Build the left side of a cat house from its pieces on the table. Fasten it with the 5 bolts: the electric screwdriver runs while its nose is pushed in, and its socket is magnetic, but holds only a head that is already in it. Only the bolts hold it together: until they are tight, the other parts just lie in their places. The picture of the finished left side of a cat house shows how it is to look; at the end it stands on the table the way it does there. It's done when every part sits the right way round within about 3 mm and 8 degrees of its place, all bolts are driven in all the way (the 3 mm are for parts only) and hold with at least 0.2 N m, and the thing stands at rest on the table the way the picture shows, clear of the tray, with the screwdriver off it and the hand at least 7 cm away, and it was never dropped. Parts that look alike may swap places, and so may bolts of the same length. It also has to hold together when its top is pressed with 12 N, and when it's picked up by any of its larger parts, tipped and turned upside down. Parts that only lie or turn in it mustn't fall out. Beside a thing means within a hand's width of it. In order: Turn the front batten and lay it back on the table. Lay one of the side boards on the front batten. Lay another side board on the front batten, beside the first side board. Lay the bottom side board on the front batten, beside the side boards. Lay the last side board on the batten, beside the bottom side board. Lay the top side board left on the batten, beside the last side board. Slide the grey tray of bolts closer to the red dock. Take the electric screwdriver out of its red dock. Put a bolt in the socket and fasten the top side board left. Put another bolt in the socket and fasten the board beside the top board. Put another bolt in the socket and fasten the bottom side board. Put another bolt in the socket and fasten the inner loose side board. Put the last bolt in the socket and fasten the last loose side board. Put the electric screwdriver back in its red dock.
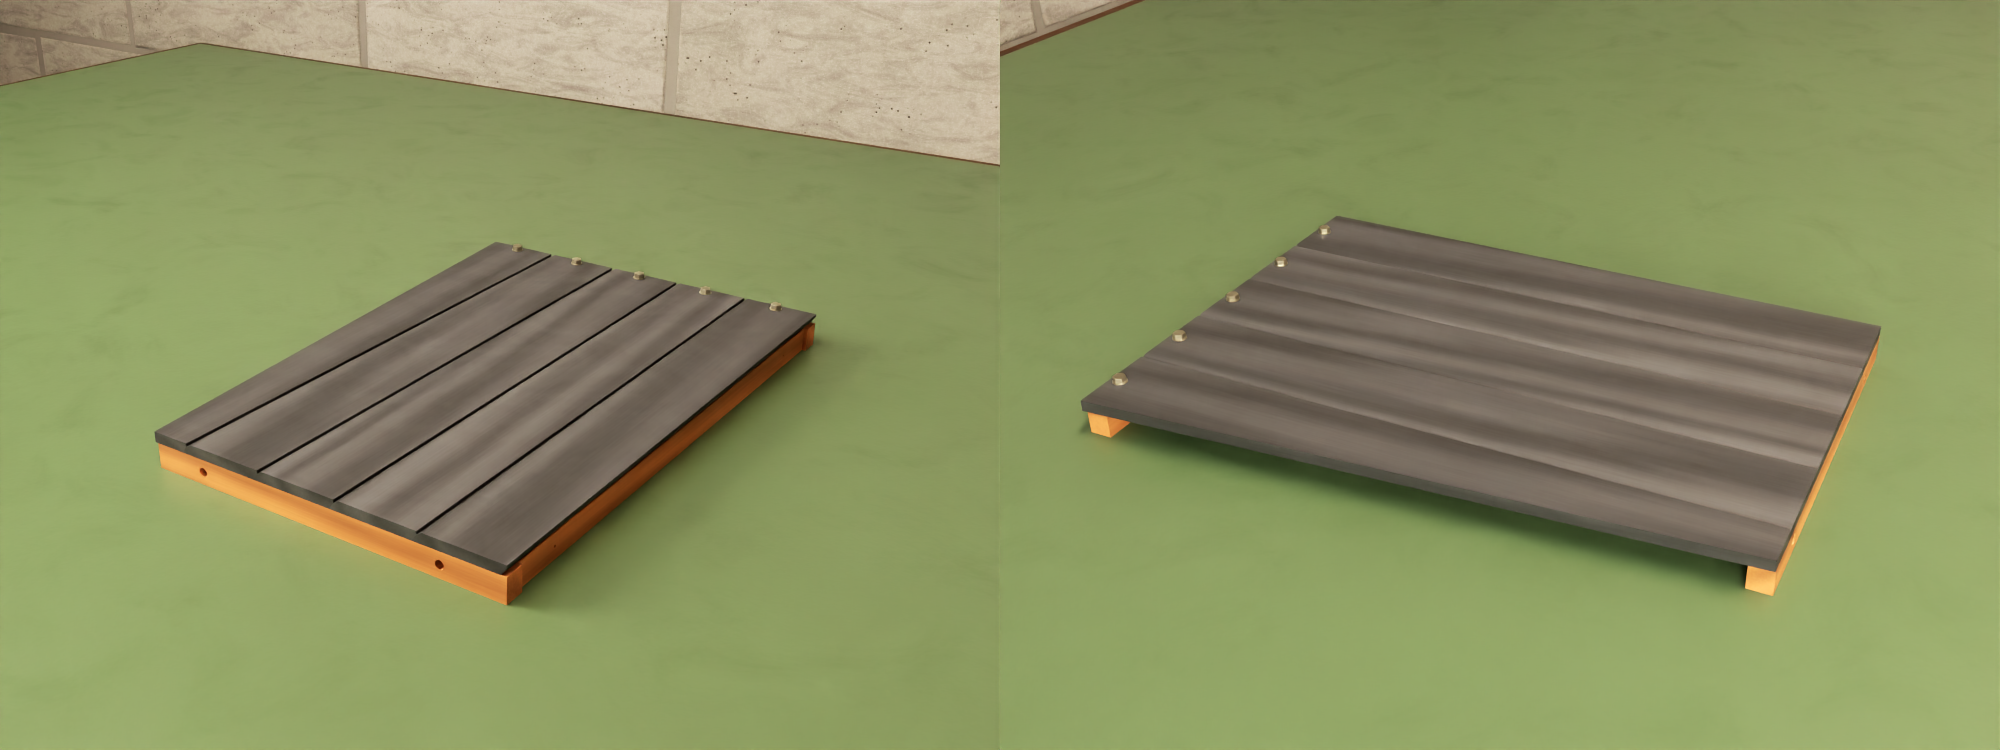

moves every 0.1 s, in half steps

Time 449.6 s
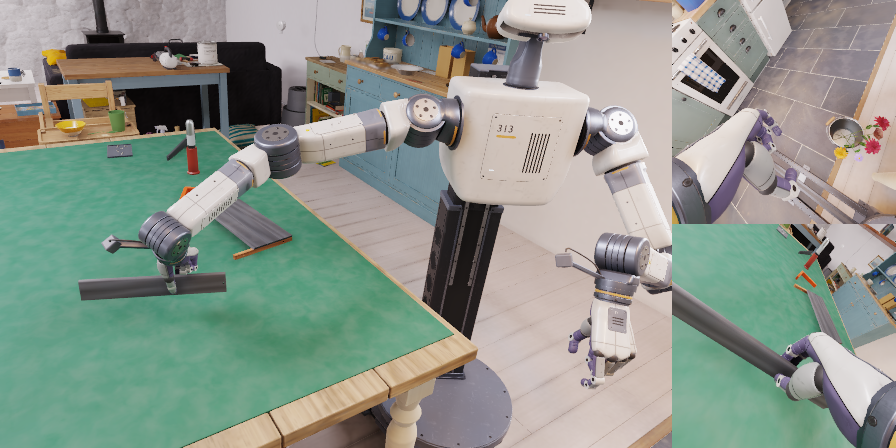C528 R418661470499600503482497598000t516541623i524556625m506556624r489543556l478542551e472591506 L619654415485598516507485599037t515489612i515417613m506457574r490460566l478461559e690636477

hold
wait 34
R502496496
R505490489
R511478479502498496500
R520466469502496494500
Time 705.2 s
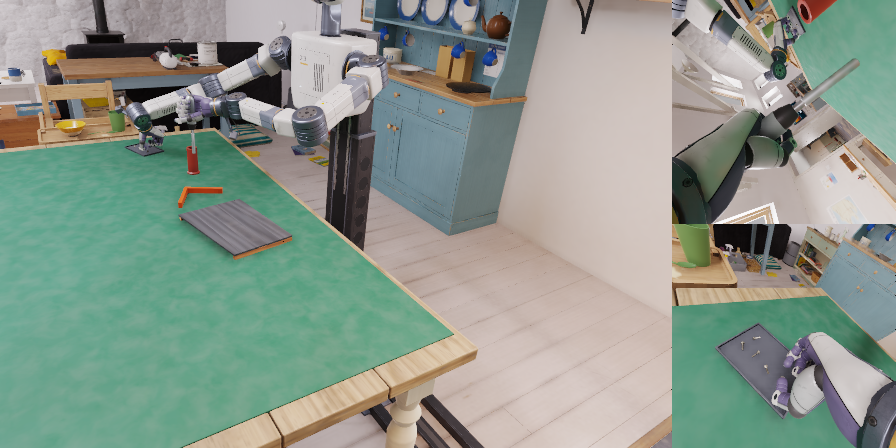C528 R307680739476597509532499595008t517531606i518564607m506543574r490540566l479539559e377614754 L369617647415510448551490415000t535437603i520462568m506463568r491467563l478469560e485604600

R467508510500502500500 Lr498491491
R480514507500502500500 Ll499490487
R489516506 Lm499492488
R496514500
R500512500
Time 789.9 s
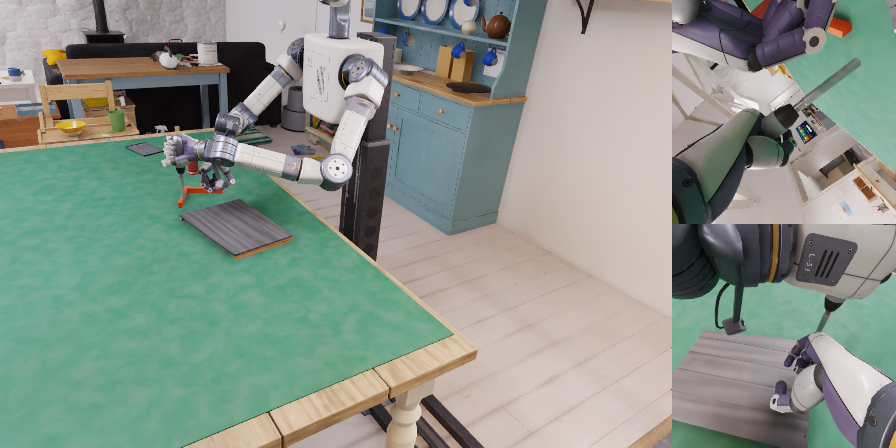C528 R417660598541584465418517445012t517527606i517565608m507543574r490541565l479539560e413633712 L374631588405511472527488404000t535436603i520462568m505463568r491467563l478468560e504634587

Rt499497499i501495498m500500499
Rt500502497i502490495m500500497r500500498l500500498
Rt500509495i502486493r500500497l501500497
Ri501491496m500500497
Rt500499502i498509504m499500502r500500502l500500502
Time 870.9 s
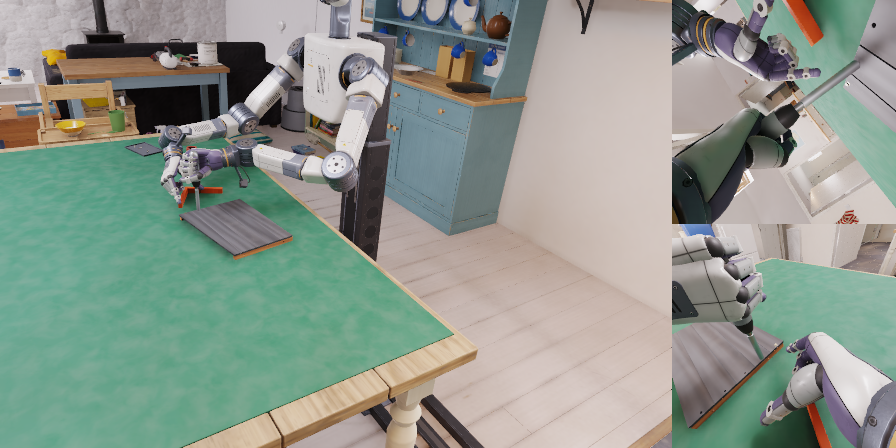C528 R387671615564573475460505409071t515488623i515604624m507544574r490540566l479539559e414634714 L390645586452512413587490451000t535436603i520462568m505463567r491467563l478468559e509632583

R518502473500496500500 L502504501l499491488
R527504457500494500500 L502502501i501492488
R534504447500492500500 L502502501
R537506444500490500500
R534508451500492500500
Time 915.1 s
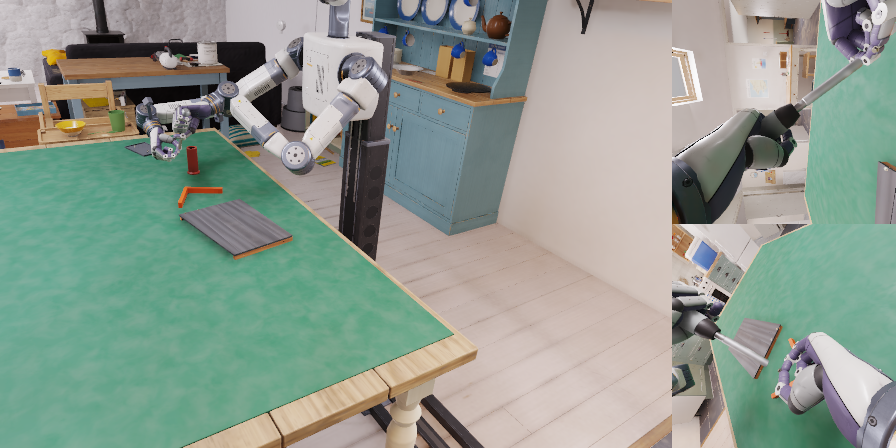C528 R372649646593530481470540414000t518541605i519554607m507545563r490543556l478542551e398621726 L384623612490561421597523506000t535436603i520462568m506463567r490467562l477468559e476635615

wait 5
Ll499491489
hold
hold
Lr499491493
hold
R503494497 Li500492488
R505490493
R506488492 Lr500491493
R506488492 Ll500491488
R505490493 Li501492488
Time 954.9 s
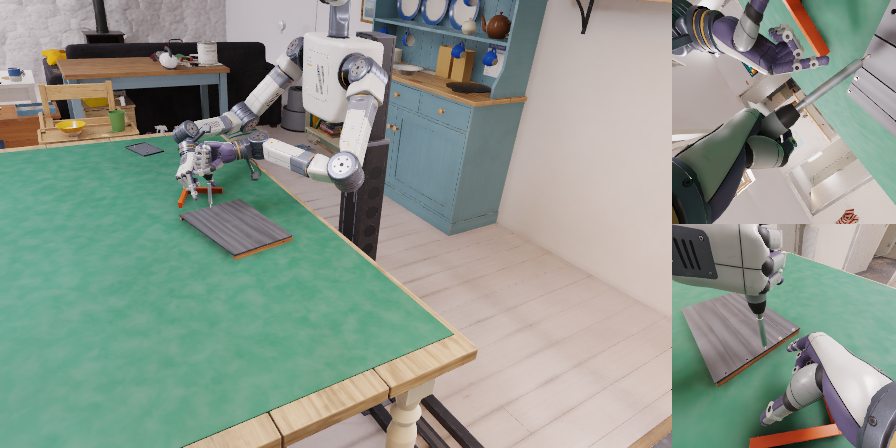C528 R396672625555582484469502405072t515488623i515606624m506544574r490540566l479538559e412637730 L399642594452512413586489451000t535436603i520462568m505463567r491467562l478468559e513632583

hold
L500498500m500492490
R500498500 Lr498492493
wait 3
Lr499491494
hold
hold
Li500492488
Ll500490489
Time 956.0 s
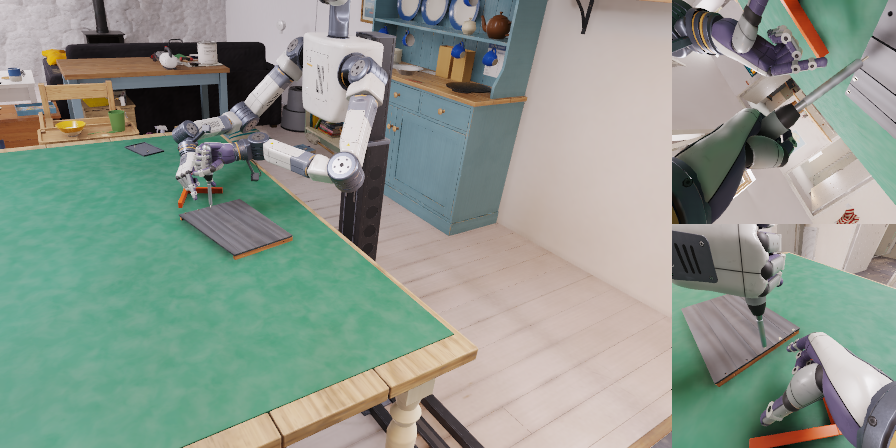C528 R396672625555582484469502405072t515488623i515606624m506544574r490540566l479538559e412637730 L399642594452512413586489451000t535436603i520462568m505463567r490467562l478468559e513632584

Lr500491494
hold
hold
Li501492488
hold
hold
Lr499492493
hold
hold
hold
Lm501492490
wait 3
Ll499491489
Lm500492490
hold
Li502492488m499492490r498491494
hold
hold
L500498500
Li501492488
L500496500r499491494
hold
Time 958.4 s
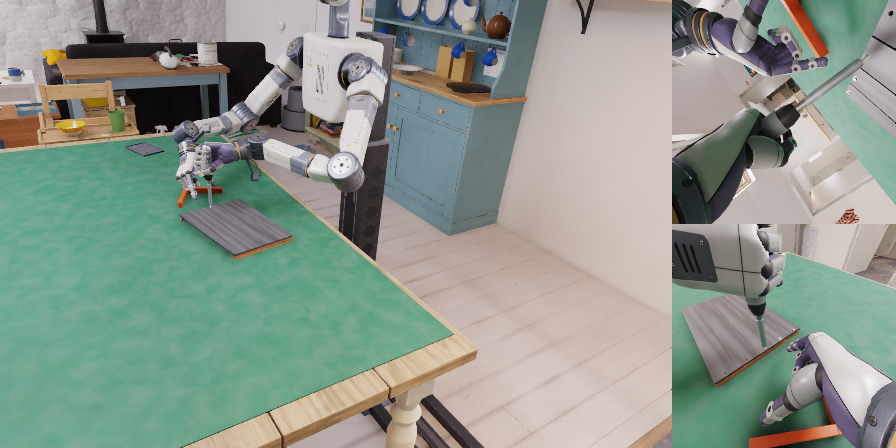C528 R396672625555582484469502405072t515488623i515606624m506544574r490540566l479538559e412637730 L399642594452512413586489451000t535436603i520462568m505463567r490467562l477468559e513632583

hold
L502498501l500491489
hold
Lr500491493
L504500502
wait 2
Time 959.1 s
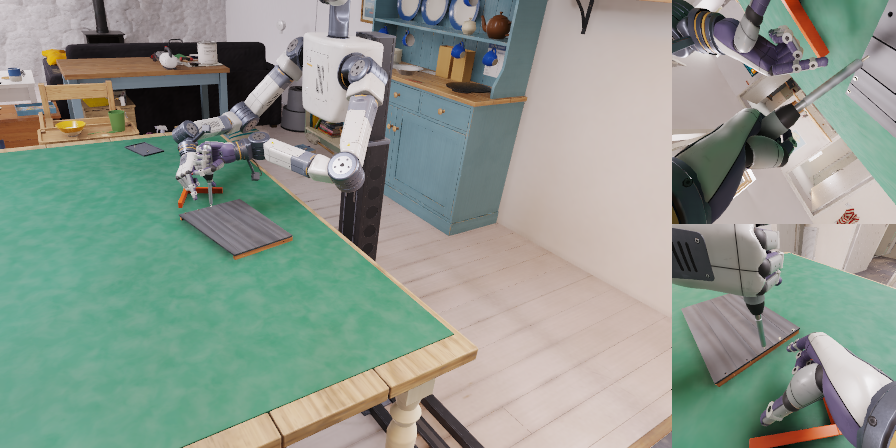C528 R396672625555582484469502405072t515488623i515606624m506544574r490540566l479538559e412637730 L399641594452512413586490451000t535436603i520462568m505463567r491467562l478468559e514632583

L500500500
L498500499
Li500492488l500491488
L497500501
hold
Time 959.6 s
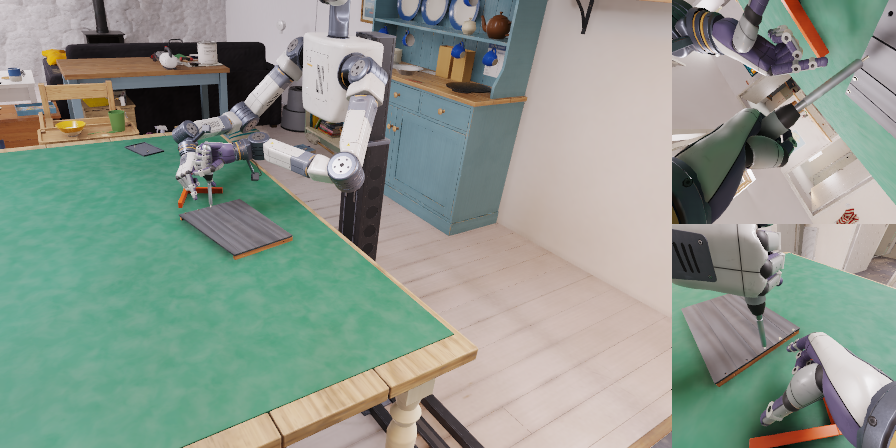C528 R396672625555582484469502405072t515488623i515606624m506544574r490540566l479538559e412637730 L399642594452512413587490451000t535436603i520462568m505463567r491467562l478468559e513632583

Lr498491494
hold
hold
Li501492488
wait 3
Lm500492490
Lr499492493
hold
hold
Lr500491494
hold
L502500501
L502502501
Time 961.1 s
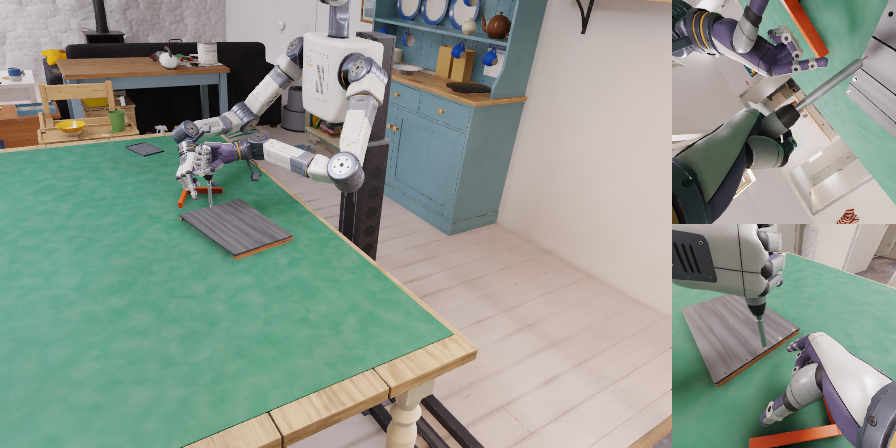C528 R396672625555582484469502405072t515488623i515606624m506544574r490540566l479538559e412637730 L399642594452512413586489451000t535436603i520462568m505463567r491467562l478468559e513632584

L502504501i502492488l500491489
L500506500
L500506500
L500506500
L502506501i501492488
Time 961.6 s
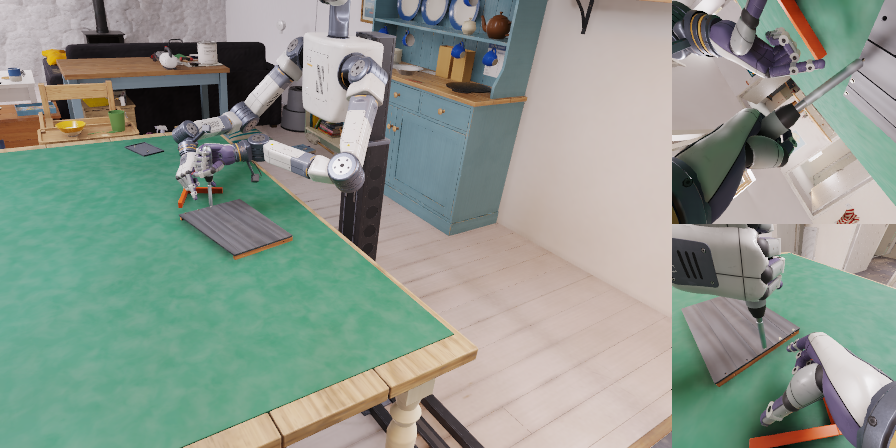C528 R396672625555582484469502405072t515488623i515606624m506544574r490540566l479538559e412637730 L399643594452512413586490451000t535436603i520462568m505463567r491467562l478468559e514632584

L500508500r499492494
hold
L500510500
hold
Lr498491494
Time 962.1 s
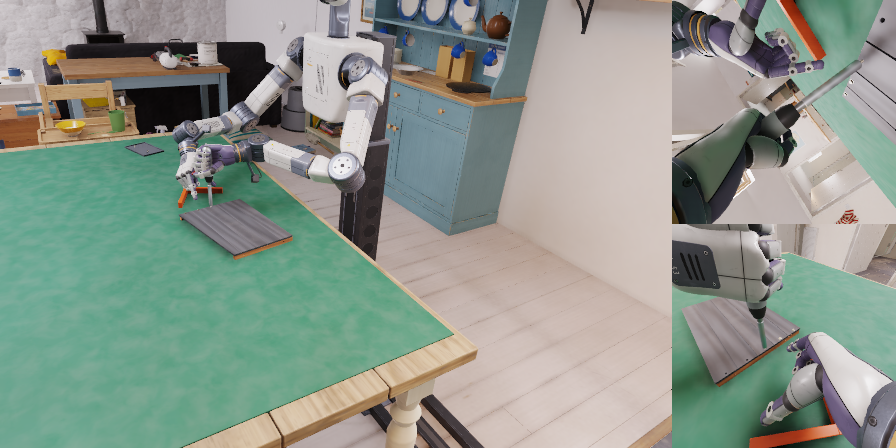C528 R396672625555582484469502405072t515488623i515606624m506544574r490540566l479538559e412637730 L399643594452512413586490451000t535436603i520462568m505463567r491467562l478468559e514632584

L502510501
hold
Li501492488
hold
L499510502
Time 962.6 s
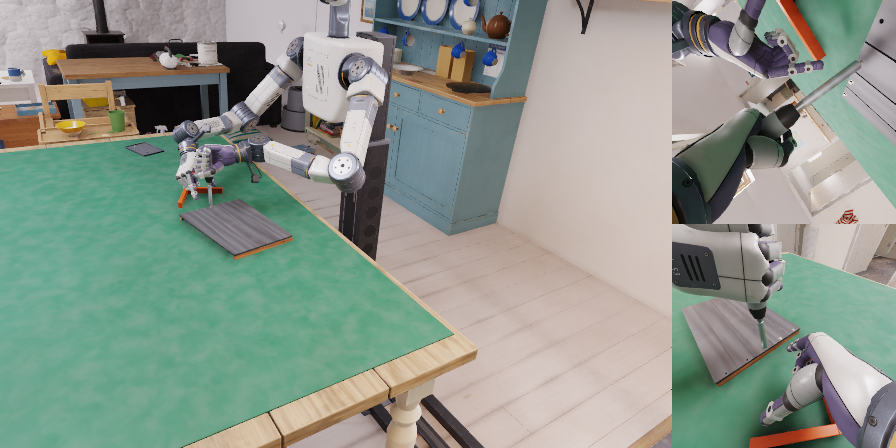C528 R396672625555582484469502405072t515488623i515606624m506544574r490540566l479538559e412637730 L399644594452512413586490451000t535436603i520462568m505463567r490467562l478468559e514632584

Lr499492493
hold
hold
L502510501r500491494
hold
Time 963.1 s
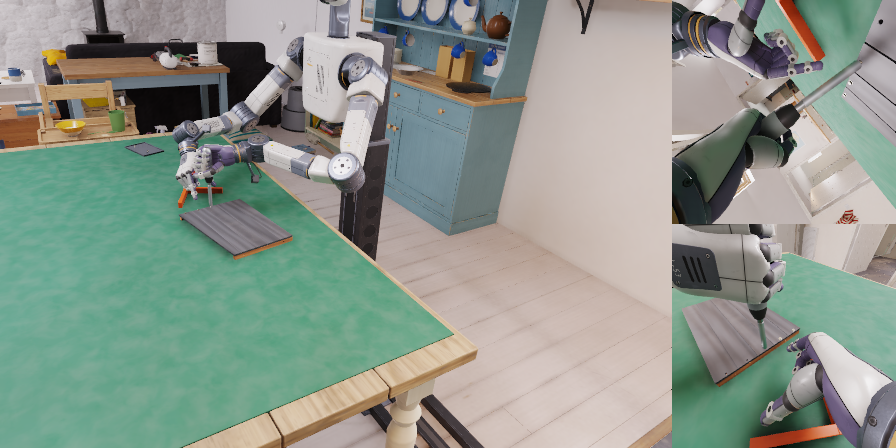C528 R396672625555582484469502405072t515488623i515606624m506544574r490540566l479538559e412637730 L399644594452512413586490451000t535436603i520462568m505463567r490467562l478468559e514632584

hold
hold
Li500492488
L499510502
hold
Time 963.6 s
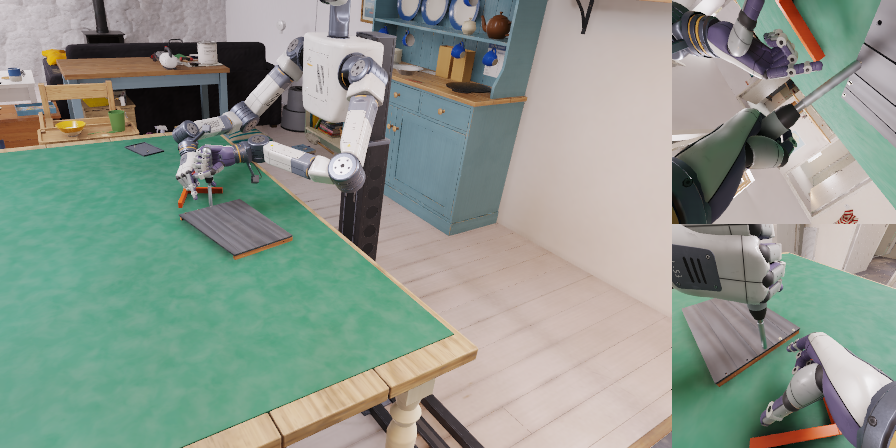C528 R396672625555582484469502405072t515488623i515606624m506544574r490540566l479538559e412637730 L399644594452512413586490451000t535436603i520462568m505463567r491467562l478468559e514633584

L501510503
L502510501i501492488
Ll499491489
hold
hold
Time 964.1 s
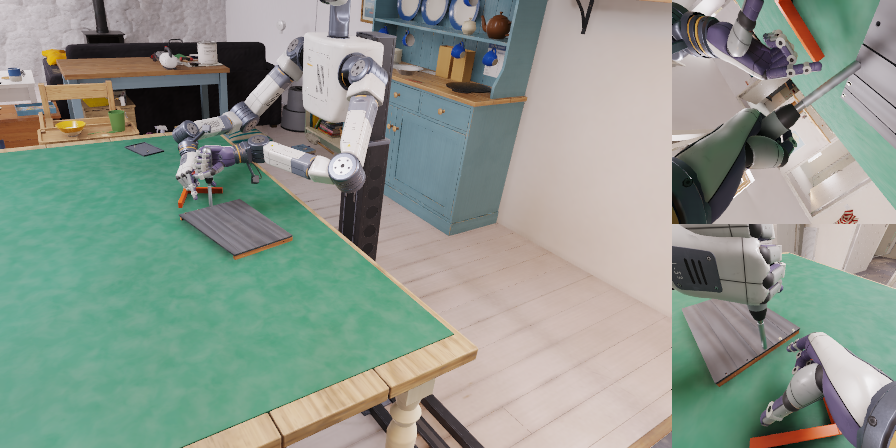C528 R396672625555582484469502405072t515488623i515606624m506544574r490540566l479538559e412637730 L399644594452512413586490451000t535436603i520462568m505463567r491467562l477468559e514633584

L502512501
hold
hold
L499510502r499492494
Lm501492489
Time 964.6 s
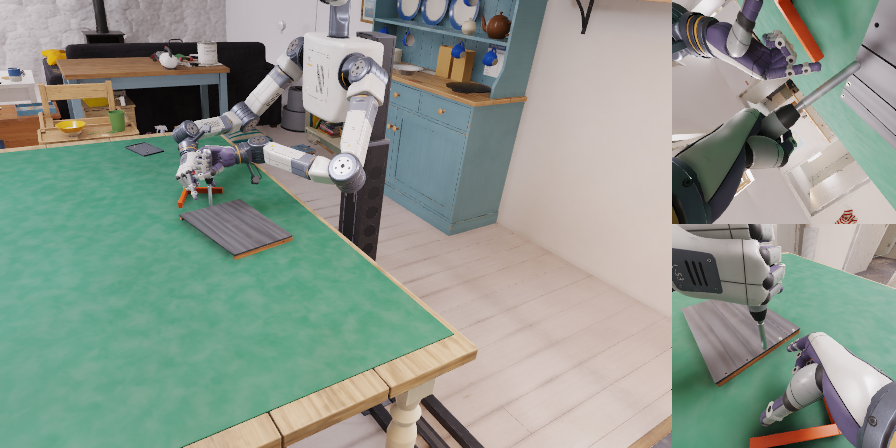C528 R396672625555582484469502405072t515488623i515606624m506544574r490540566l479538559e412637730 L399645594452512413586490451000t535436603i520462568m505463567r491467562l477468559e514633584

Ll500490489
L501512503i502492488
hold
L502512501
Lm500492490
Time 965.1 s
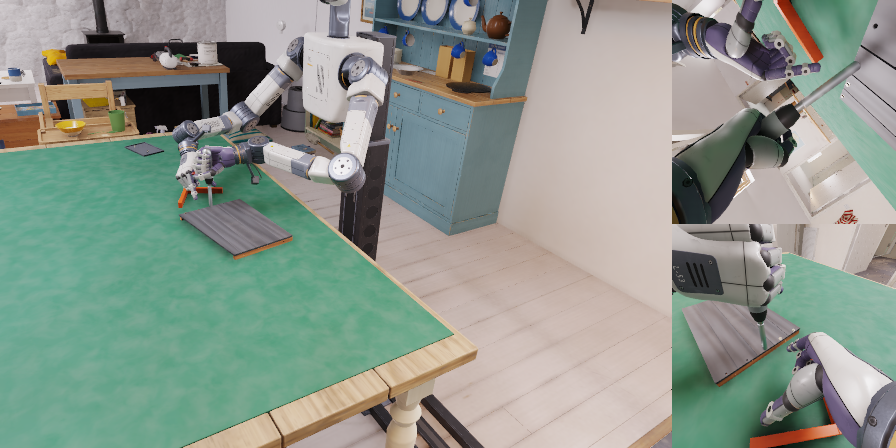C528 R396672625555582484469502405072t515488623i515606624m506544574r490540566l479538559e412637730 L399645594452512413586490451000t535436603i520462568m506463567r491467562l478468559e514633584

hold
Li501492488
hold
hold
Lm499492490r498491494
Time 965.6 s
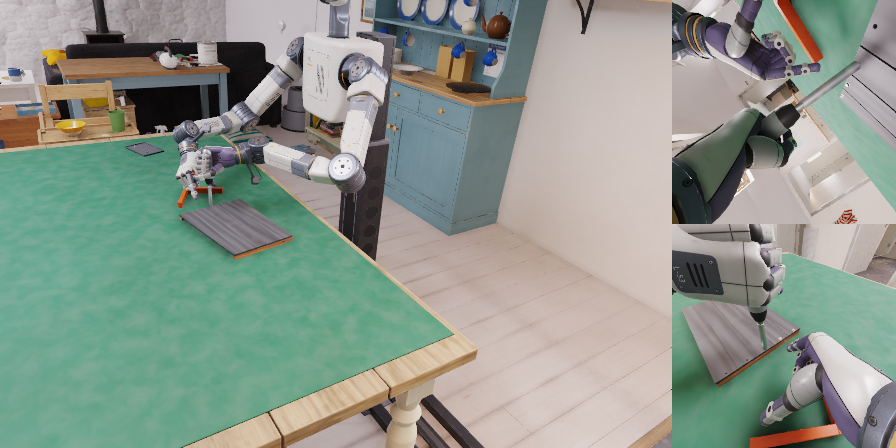C528 R396672625555582484469502405072t515488623i515606624m506544574r490540566l479538559e412637730 L399645594452512413587490451000t535436603i520462568m506463567r491467562l478468559e514633585

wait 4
Lr499491494
hold
Lr500491494
hold
hold
Lm500492490
hold
hold
hold
Li500492488r499492493
hold
hold
Li501492488
Lm501492490
hold
hold
Lr499491494
hold
hold
Lm500491490
hold
R502502490500498500500
R508502475500494500500 L501506503
R516502452500488500500 L499502502
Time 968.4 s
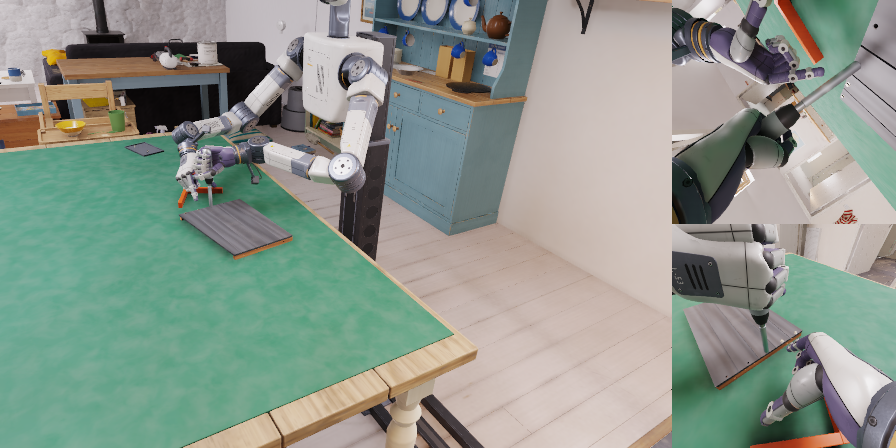C528 R397672622555582485472502404072t515488623i515606624m506544574r490540566l479538559e412637728 L399645594452512413586490451000t535436603i520462568m506463567r491467562l478468559e514633584

R523502436500484500500 L499500502m499492490
R525506432500484500500 Li502492488
R518514447500486500500 L502504501
R512520468
R504524486
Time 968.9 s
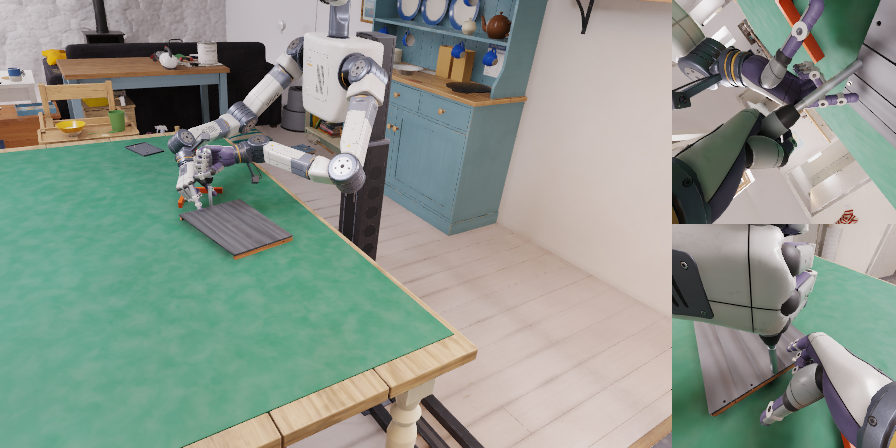C528 R402674610557582491482502402072t515488623i515606624m506544574r490540566l479538559e413632712 L399644594452512413586490451000t535436603i520462568m505463567r491467562l478468559e514633584

R500522496500500500500
R500516500 Li501492488
R500514500
hold
Ri498499500 Lm500492490
R502512501
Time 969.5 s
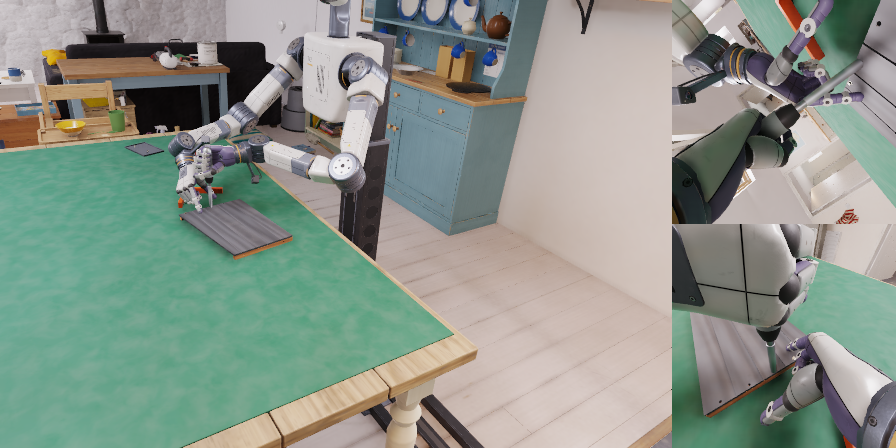C528 R402676610557582489482500402072t515488623i517606624m506544574r490540566l479538559e414633711 L399644594452512413586490451000t535436603i520462568m505463567r491467562l478468559e514633584

Ri497499500 Ll499491489
hold
Ri496499500
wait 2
Ri496498500
L500504500l500491489
Ri495498500 L500498500
L500492500
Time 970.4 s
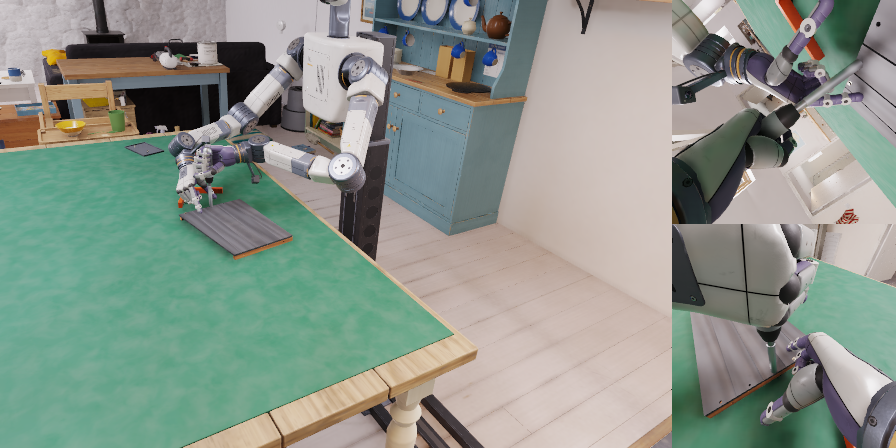C528 R402676610557582489482499402072t515488623i516606624m506544574r490540566l479538559e414633711 L399644594452512413586490451000t535436603i520462568m505463567r491467562l478468559e514633584

L498486499
L498480499i500492488m500492490e493490491
L500482500
L499490497
hold
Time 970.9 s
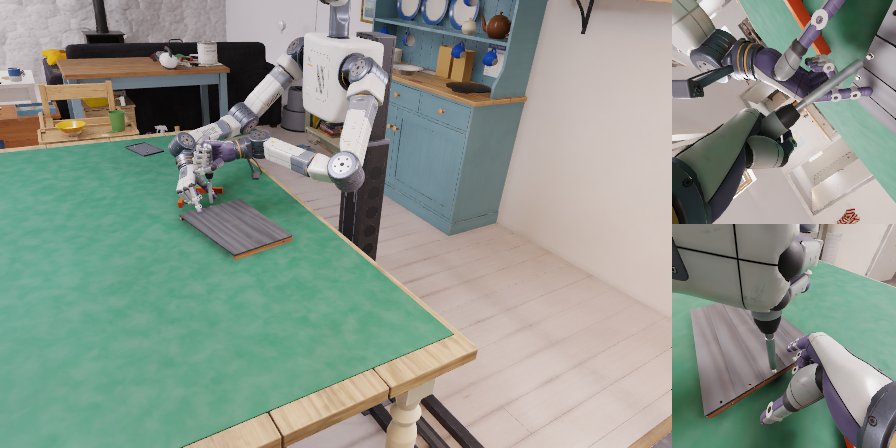C528 R402676609557582489483499402072t515488623i515606624m506544574r490540566l479538559e414633711 L399640594452512413586490451000t535436603i520462568m505463567r491467562l478468559e513631583

L499500497
hold
Li501492488
hold
hold
Ri495498500
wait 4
Ri496497500
hold
hold
Li502492488
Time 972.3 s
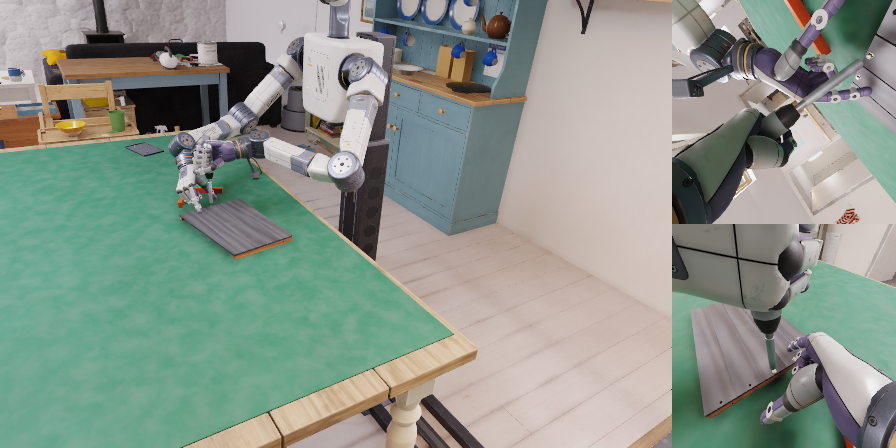C528 R402676609557582489483499402072t515488623i515606623m506544574r490540566l479538559e414633711 L399640594452512413586490451000t535436603i520462568m505463567r491467562l478468559e513631583

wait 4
Ri496495501 Li501492488l500490489
Ri496494501
Ri496492502
Ri496491502
Ri496490502
Ri496489502
Ri497489502
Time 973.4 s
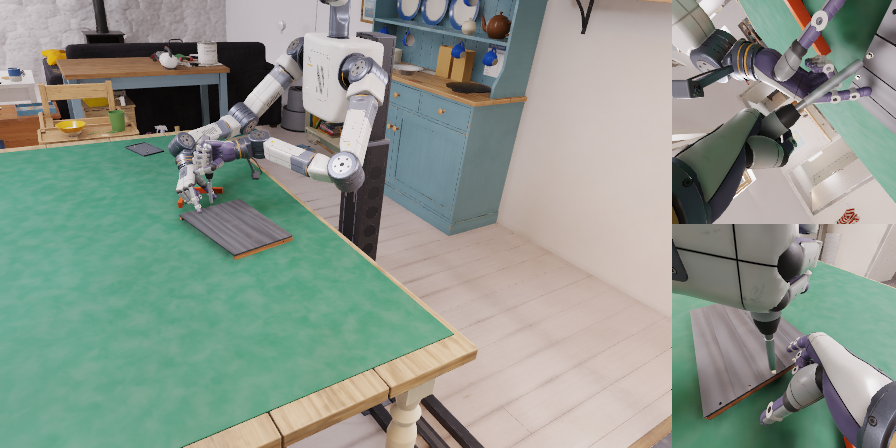C528 R402676609557582489482499402071t515488623i515604624m506544574r490540566l479538559e414633711 L399640594452512413586490451000t535436603i520462568m505463567r491467562l478468559e513631583

Ri497488503
Ri497487503 Lm500492489l500491489
Li500492488
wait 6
Li501492488
hold
hold
Lm500492490l499491489
Ri498487502
hold
hold
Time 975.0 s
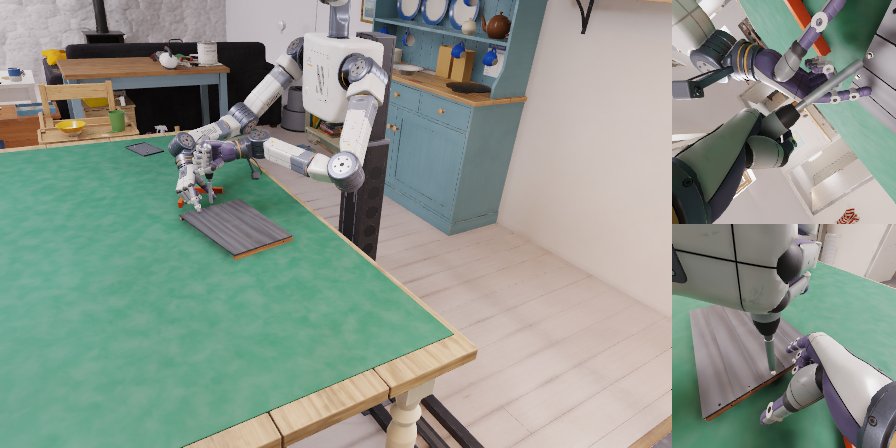C528 R402676609557582489482498402070t515488623i515603624m506544574r490540566l479538559e414633711 L399640594452512413586490451000t535436603i520462568m506463567r491467562l478468559e513631583

hold
hold
hold
hold
hold
hold
Li502492488l500491489
hold
hold
hold
hold
Li501492488
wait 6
R501512507 L498498499
R501508507 L498492499i500492488
R501498507 L498484499
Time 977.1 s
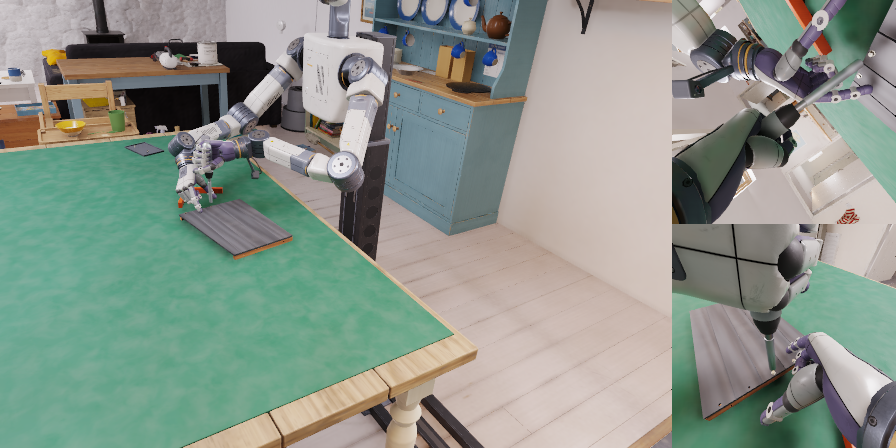C528 R402676609557582489482499402069t515488623i515601625m506544574r490540566l479538559e414633711 L399639594452512413586490451000t535436603i520462568m506463567r491467562l478468559e513631583

R499484506 L500474500
R496466500t500509501i499487501 L500468500
R488446493t500511501i501490492 L500464500
R479430487t500513501i502493489 L501470498
R468422482t500511497i502492483 L501478498
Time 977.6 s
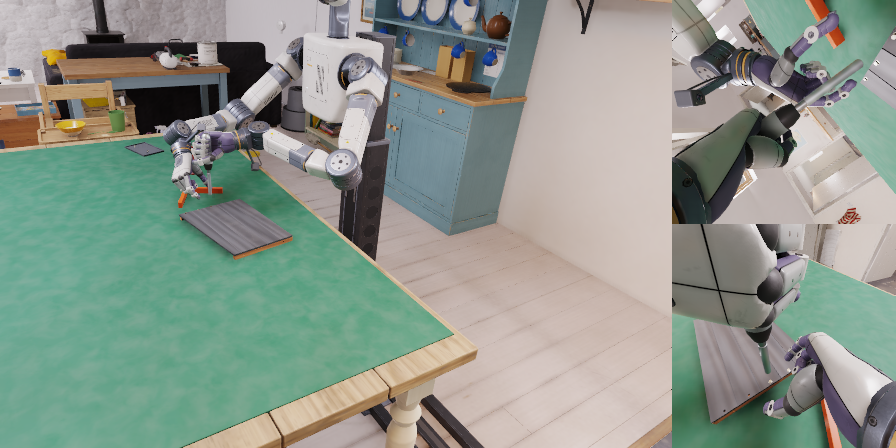C528 R399664608557582491482501402047t515500624i515582617m506544574r490540566l479538559e411629710 L399632594452512413586489451000t535436603i520462568m506463567r491467562l478468559e512629581

R460416476t500512490i502492488 L500488500i501492488
R453412473t501513483i502491493
R455412474t501511485i501491498 Lm499492490
R461410475t501511491i501488500
R471410481t501510497i501490500 L500500500
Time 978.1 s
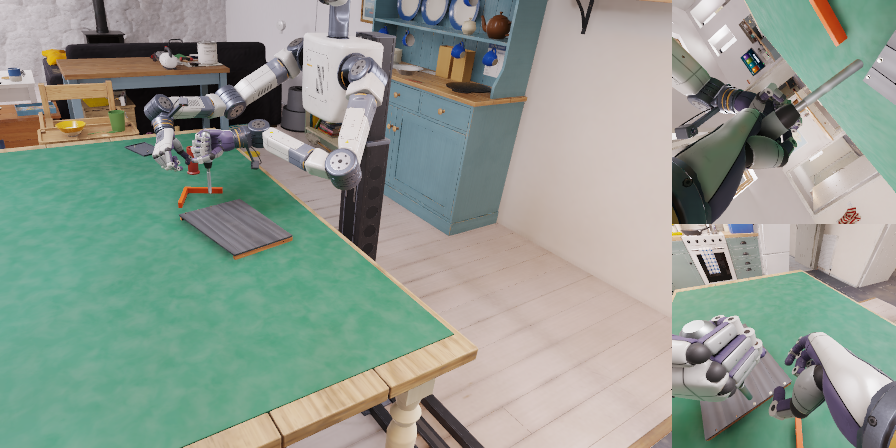C528 R388642601557582491482502402020t517519607i517566608m506544574r490540566l479538559e405615701 L399631594452512413586490451000t535436603i520462568m505463567r491467562l478468559e511629581

R479406487t501512499i501495500e479442482
R490402493i501497500
R500400500t500506500i500498500
R512402507t500498500i500498499
R524414515t500501498i501493497m500500498r500500498l500501499
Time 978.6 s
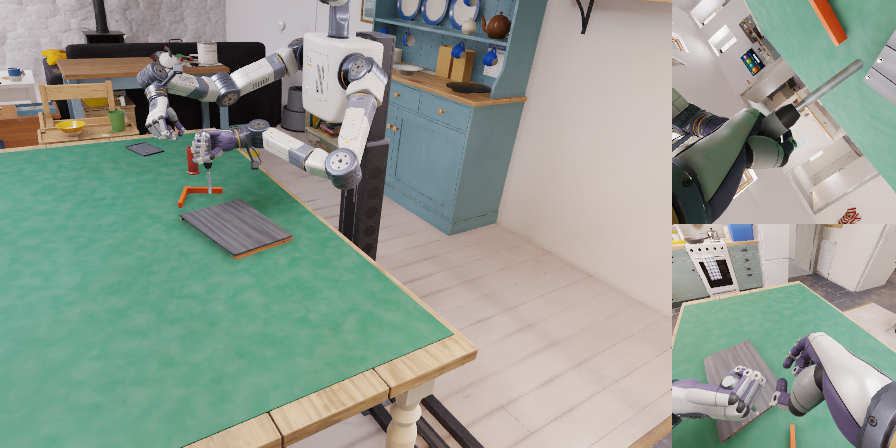C528 R387620601557582491482502402008t517530606i518562608m506543574r490540566l479538559e400603698 L399631594452512413586490451000t535436603i520462568m505463567r491467562l478468559e511628581

R537424525t501507496i502489494m501500497r500500497l501501498 Li502492488m500492490
R553438534t501511495i502488494m501500497r500500497l501500497
R562450539t500498502i499505503m500500502r500500502l500500502
R560462539t500497503m500500502r500500502l500500502
R549468534r500500502l500500502e492510529
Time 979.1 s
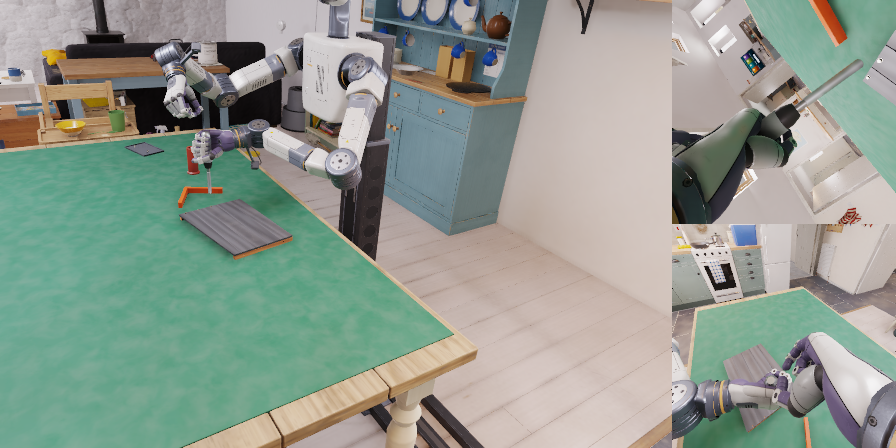C528 R401604609557582490482501402004t518532606i518560608m506543573r490540565l479539559e397606705 L399631594452512413586490451000t535436603i520462568m505463567r491467562l478468559e511628581

R535480524t500500501m500500501r500500501l500500501 Lr499492493
R522488516 Li501492488
hold
R502498501
hold
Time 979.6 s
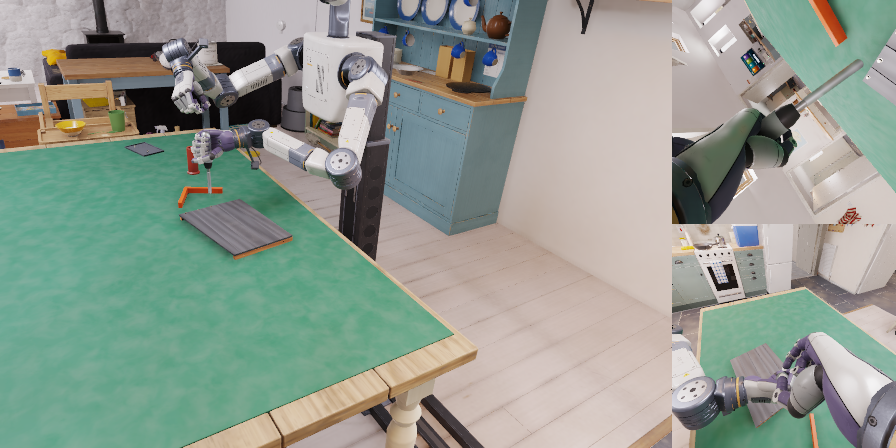C528 R405602612557582491482502402005t518533606i518561608m506543574r490540566l479539560e396607708 L399631594452512413586489451000t535436603i520462568m505463567r491467562l478468559e511628581

hold
Lm500491490
hold
Lr499491494
Li500492488
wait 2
B500498502
B500491509
B500480520
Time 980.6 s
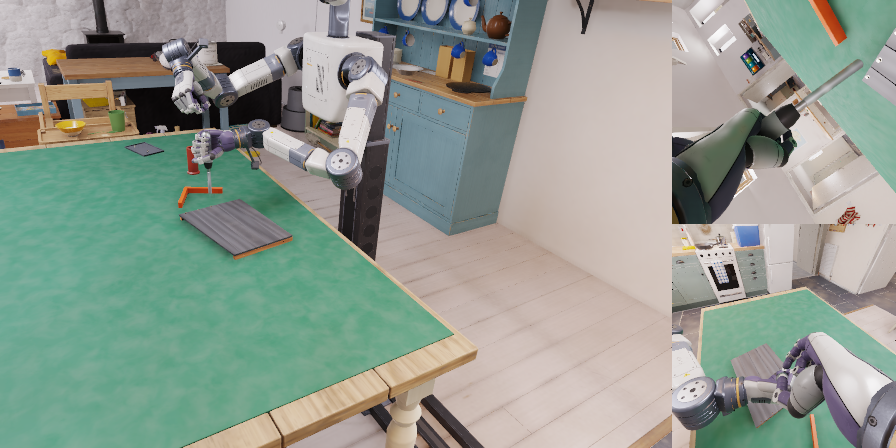C528 R405602612557582492483502401005t518533606i518561608m506543574r490540566l479539560e396607708 L399631593453512413587490452000t535436603i520462568m505463567r491467562l478468559e512628582

B500468531
B499457541
Li501492488 B497448550
B495441557
B492437561
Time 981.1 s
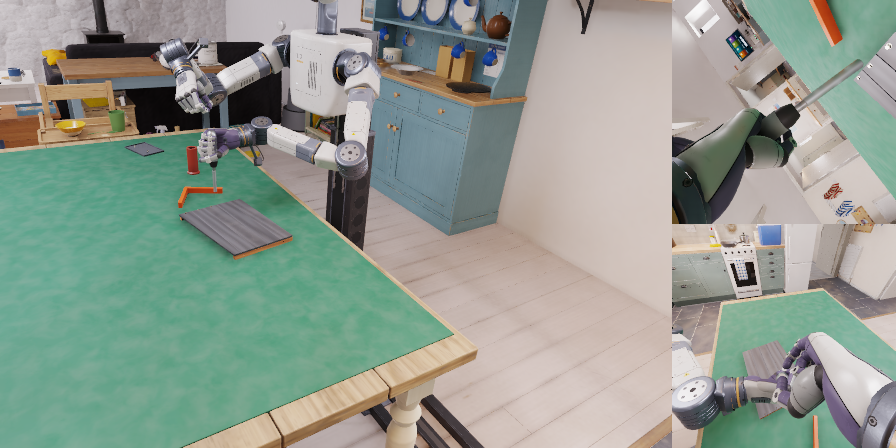C528 R408602615558582500497502400005t518533606i518561608m506543574r490540566l479539560e384607709 L404631596465512407593490464000t535436603i520462568m505463567r491467562l478468559e518628604

B489435564
B486435564
B483438562
B481442559
L500498500500498500500 B481450552
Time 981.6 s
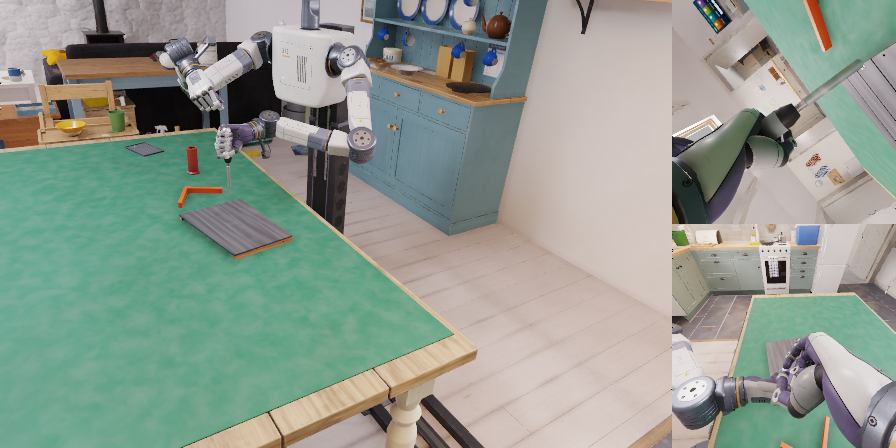C528 R416602626556582513520502402005t518533606i518561608m506543574r490540566l479539560e372607713 L417631607488512401598489486000t535436603i520462568m505463567r491467562l478468559e527628641

R503500499 Li502492488 B482458545
B485468536
B488477526
B493487515
hold
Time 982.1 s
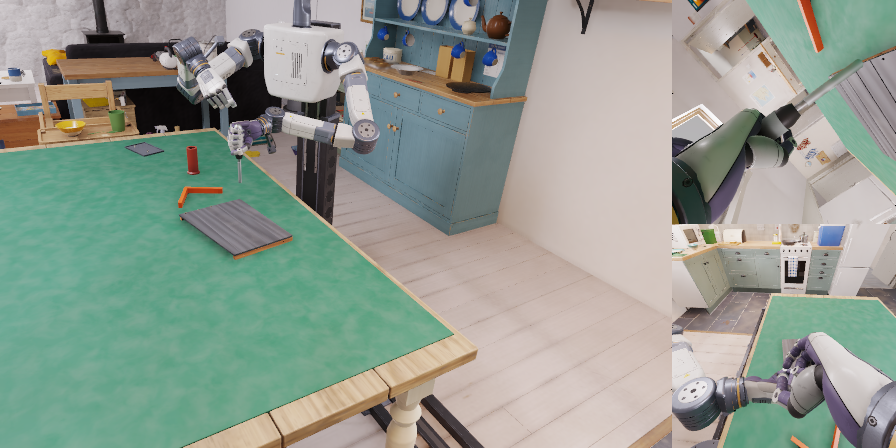C528 R423602636554582520533501406005t518533606i518561608m506543574r490540566l479539560e368607715 L426631617502511401599489501000t535436603i520462568m505463567r491467562l478468559e530628662

hold
Li501492488
hold
hold
Ll501490489
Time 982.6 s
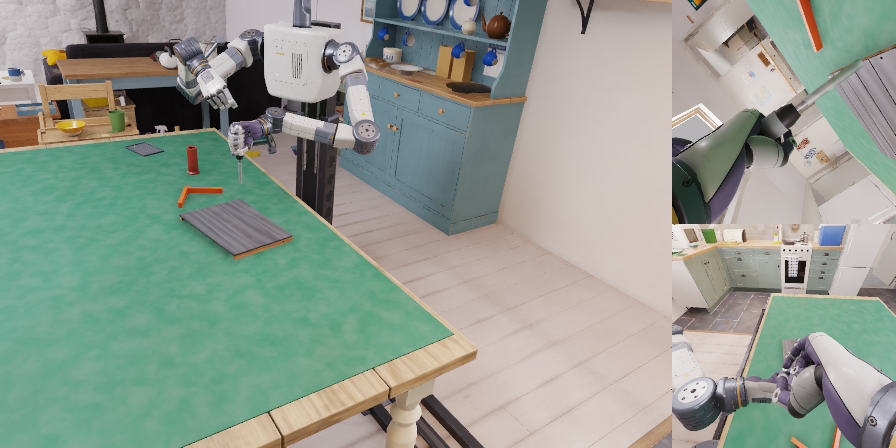C528 R423602635554582521534502406005t518533606i518561608m506543574r490540566l479539560e368607715 L427631616502511401599489501000t535436603i520462568m505463567r491467562l478468559e530628662

hold
hold
Li500492488l500491489
hold
Ll499491489
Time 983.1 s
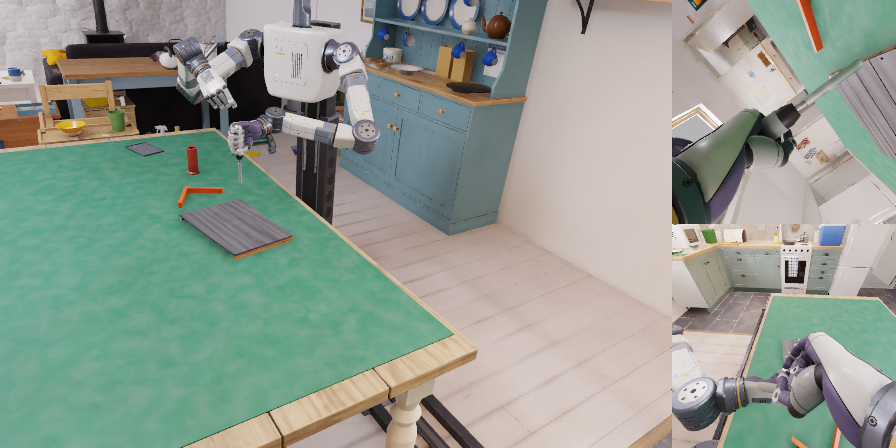C528 R423602636554582521534502406005t518533606i518561608m506543574r490540566l479539560e368607715 L427631617502511401599489501000t535436603i520462568m505463567r491467562l478467559e530628662

hold
hold
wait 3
R499502502
R493508501499498502500 Li501492488m500492489
R483518504499494506500
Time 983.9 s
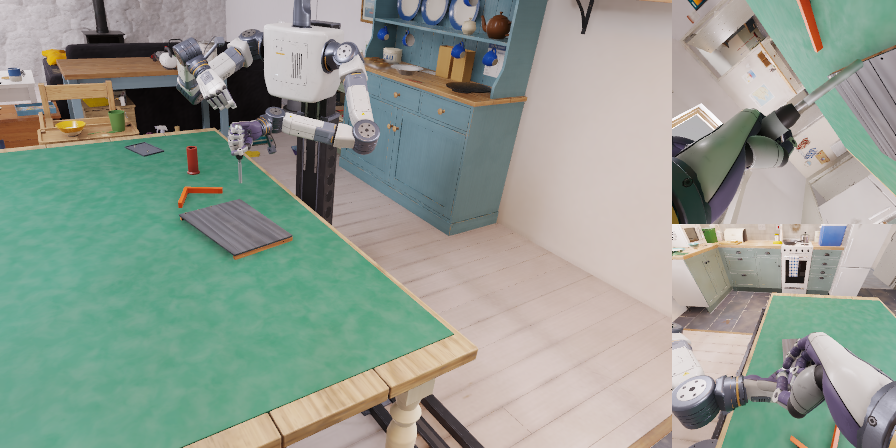C528 R422603636553582521534501406005t518533606i518561608m506543574r490540566l479539560e368607715 L427631617502511401599489501000t535436603i520462568m505463567r491467562l478468559e530628662

R469534506498488510500
R456548512498484514500
R444564515497480518500
R436572516498478521500
R430576520498476521500
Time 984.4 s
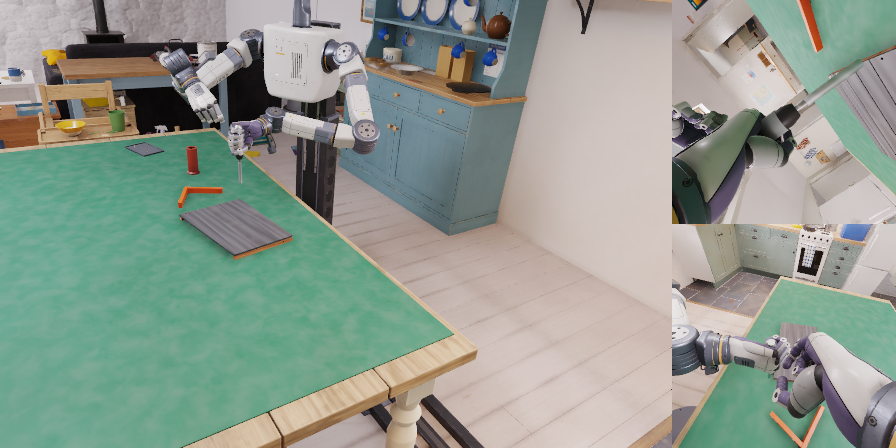C528 R409618639537589526548506413005t518533606i518561608m506543574r490540566l479539560e364609719 L427631617502511401599489501000t535436603i520462568m506463567r491467562l478468559e530628662

R427574523498474519500
R427572528498472519500 Li502492488
R428570532499472517500
R426566536498472514500
R423566539499472513500
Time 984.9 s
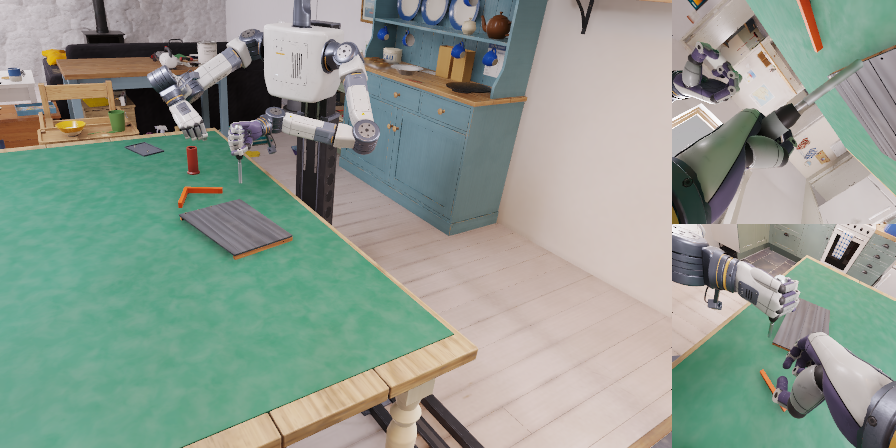C528 R389636647517593531567513426005t518533606i518561608m506543574r490540566l479539560e359611725 L427631617502511401599489501000t535436603i520462568m506463567r491467562l478468559e530628662

R424564540499472513500
R427562543502472512500 Li501492488l499491489
R428558546501470509500
R428556547501470507500
R426554551501472507500
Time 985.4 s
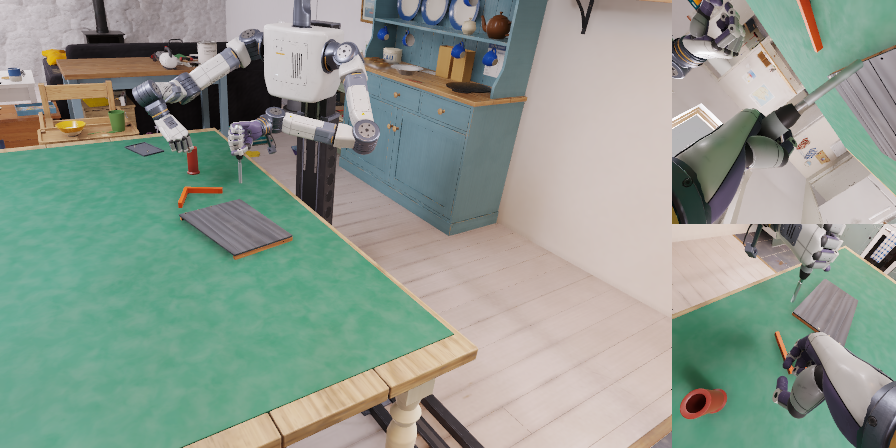C528 R370651659501594534582519445005t518533606i518561608m506543574r490540566l479539560e354612731 L427631617502511401599489501000t535436603i520462568m506463567r491467562l477468559e530628662

R426552556502472505500
R427550560501472503500
R428546561502470501500 Lr499492493
R430542562500472500500 Li500492488
R429540563500472500500 Ll500491489
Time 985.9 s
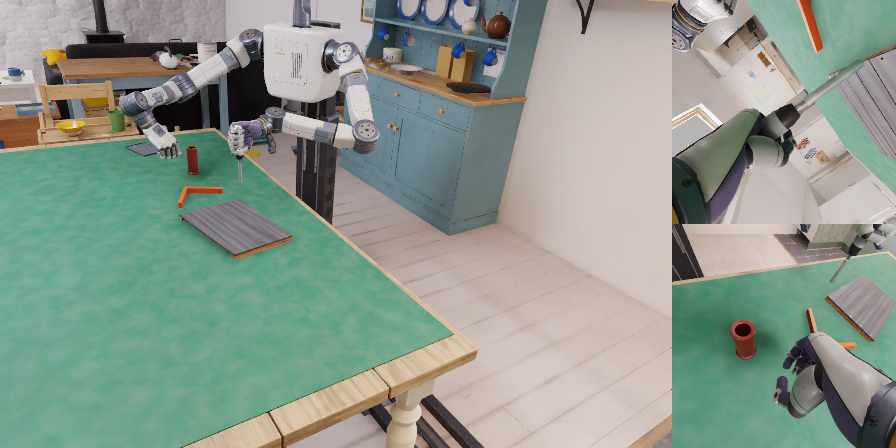C528 R353662672492594534591521465005t518533606i518561608m506543574r490540566l479539560e350613739 L427631617502511401599489501000t535436603i520462568m506463567r491467562l477468559e530628662

R432540567501472498500
R433538569502474496500e480494533
R434536572501474494500
R436532573501474494500
R440530574501474494500
